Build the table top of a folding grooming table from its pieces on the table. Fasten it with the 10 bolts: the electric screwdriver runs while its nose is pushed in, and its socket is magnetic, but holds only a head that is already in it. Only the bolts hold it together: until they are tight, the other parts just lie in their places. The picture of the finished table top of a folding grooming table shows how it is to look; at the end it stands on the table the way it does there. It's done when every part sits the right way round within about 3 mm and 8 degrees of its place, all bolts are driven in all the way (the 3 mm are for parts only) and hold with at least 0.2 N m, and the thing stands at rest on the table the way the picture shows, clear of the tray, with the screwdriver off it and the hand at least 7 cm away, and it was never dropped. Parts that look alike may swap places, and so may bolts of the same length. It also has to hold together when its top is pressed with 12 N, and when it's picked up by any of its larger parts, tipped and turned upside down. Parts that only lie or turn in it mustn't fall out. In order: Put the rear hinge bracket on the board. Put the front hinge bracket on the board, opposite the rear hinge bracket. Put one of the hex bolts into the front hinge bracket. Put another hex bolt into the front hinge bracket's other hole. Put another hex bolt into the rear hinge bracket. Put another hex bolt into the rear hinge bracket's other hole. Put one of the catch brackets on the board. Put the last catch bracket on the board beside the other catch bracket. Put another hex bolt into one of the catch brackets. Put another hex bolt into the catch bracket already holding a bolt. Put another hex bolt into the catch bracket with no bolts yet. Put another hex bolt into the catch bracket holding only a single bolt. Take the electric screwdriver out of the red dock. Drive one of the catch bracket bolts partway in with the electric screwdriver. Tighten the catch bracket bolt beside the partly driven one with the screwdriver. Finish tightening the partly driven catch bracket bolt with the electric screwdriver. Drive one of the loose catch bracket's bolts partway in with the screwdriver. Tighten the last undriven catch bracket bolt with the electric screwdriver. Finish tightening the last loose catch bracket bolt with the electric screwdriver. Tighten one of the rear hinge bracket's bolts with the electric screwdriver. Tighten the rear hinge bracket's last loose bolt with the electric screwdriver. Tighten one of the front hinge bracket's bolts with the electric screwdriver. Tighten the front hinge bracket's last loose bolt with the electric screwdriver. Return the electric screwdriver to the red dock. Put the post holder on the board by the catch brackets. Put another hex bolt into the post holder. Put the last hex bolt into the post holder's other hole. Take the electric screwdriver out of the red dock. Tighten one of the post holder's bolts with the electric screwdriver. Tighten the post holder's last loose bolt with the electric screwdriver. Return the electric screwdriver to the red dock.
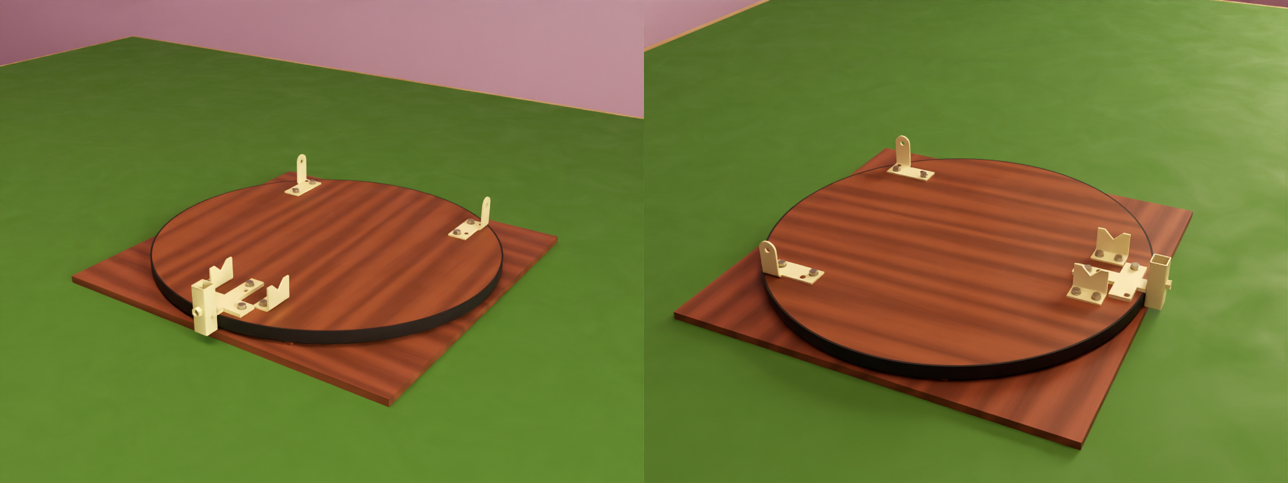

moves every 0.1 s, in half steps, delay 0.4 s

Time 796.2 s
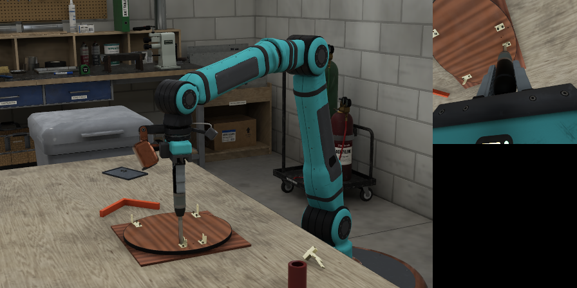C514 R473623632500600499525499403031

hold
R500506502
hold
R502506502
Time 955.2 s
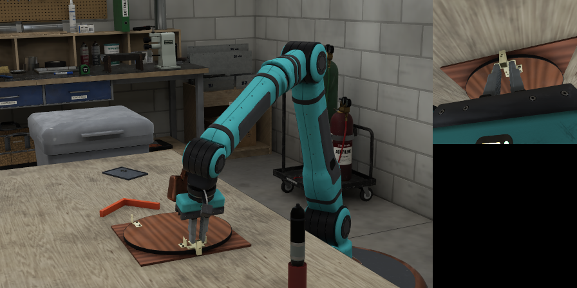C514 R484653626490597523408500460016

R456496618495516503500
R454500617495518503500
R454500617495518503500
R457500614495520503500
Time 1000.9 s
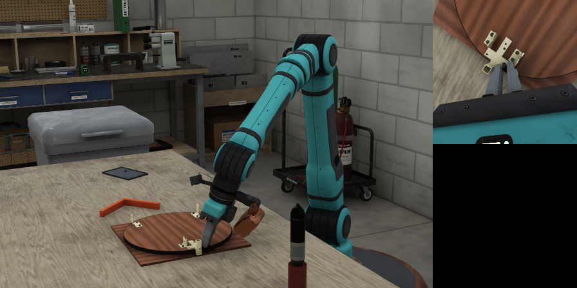C514 R488658629467594510534502594010

R472436568487518504500
R463460593485522505500
R458480610483524505500
R457488614483524505500
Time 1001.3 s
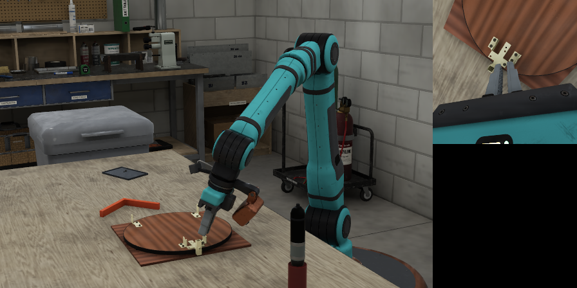C514 R487649631467594509536504593010

R456494616481526504500
R457496614481526504500
R456496609481528504500
R456496607481528504500
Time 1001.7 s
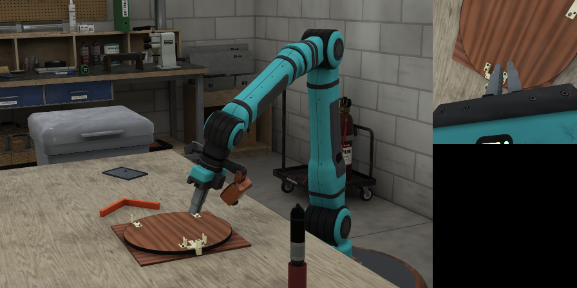C514 R480642648466594504548514587010

R458498608479528502500
R459498612479528502500
R459496614479530502500
R459498612479530502500
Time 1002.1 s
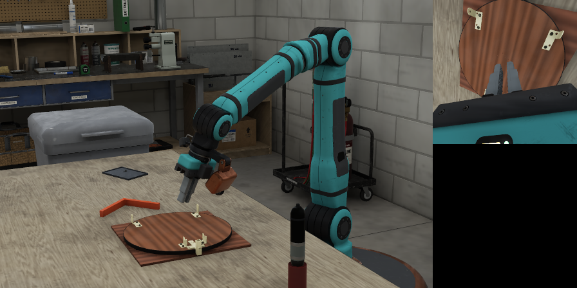C514 R472642669464593498562525575010

R458496610477530502500
R456496609478530500500
R452494607478532500500
R450496606478532500500
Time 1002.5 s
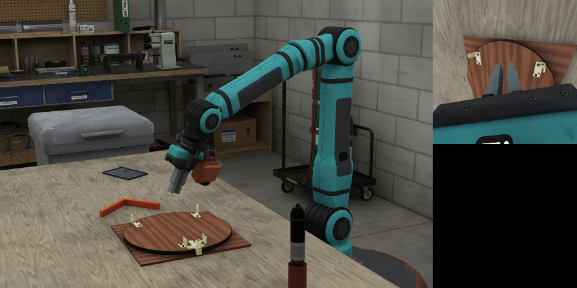C514 R464642690462592492574535558010

R450498606476532499500
R454500609476530499500
R454500607476530497500
R454500607476530497500
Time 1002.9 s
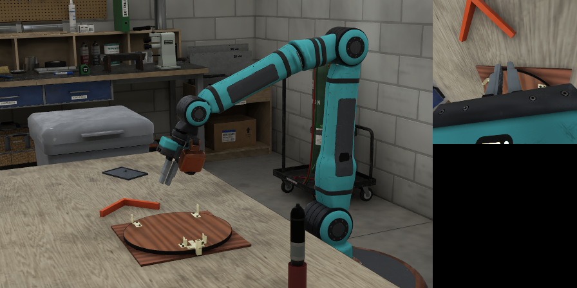C514 R457641708461591486582541539010

R456498607476530495500
R458498610476530495500
R456498609476530495500
R452500609476530495500
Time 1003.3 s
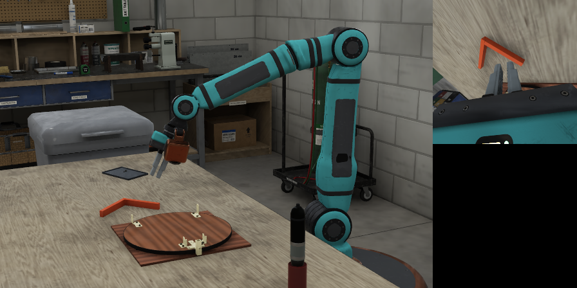C514 R448641728459589480588545515010

R452500609476528495500
R451500611477528493500
R453500611477528493500
R454500609477526493500
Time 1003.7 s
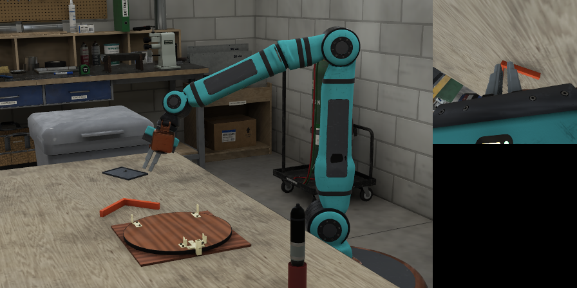C514 R438642751457586473590541488010

R456500607477526493500
R456498605477526491500
R458498606477524491500
R458496608477524491500
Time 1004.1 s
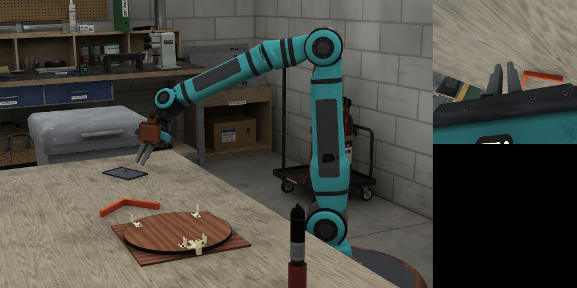C514 R429642772455583468588534465010

R458500608479522492500
R457508603479522492500
R458520596481520492500
R462532586483518493500
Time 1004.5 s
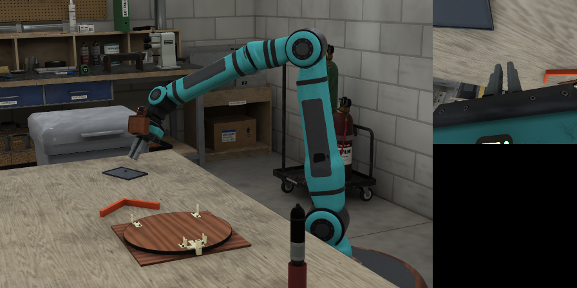C514 R421642792454580462582522447010

R472546566485516493500
R480554547487514495500
R491550527491510496500
R497538516495508497500
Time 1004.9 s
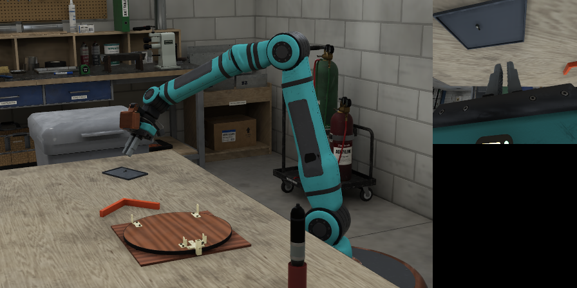C514 R414644809453578458576510435010

R501520506
hold
hold
hold
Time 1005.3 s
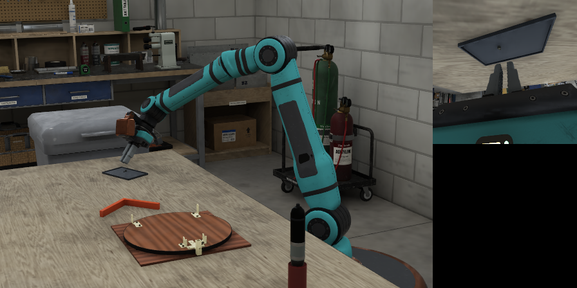C514 R409655820453576455570501428010

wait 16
R502498500500500502500
R502502500492500509500
R504506503482500517500
R505510503477500522500
R505512503476500526500
